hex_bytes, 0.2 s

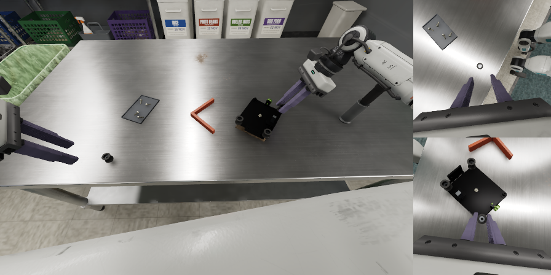R 297 432 440, -39 92 -1, -2 0 100, 26. L -376 367 202, 20 97 15, 59 0 -81, 50. Camera 484, 0 83 56, 100 0 0

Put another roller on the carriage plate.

800800800800800800AB28008008008008008009C0
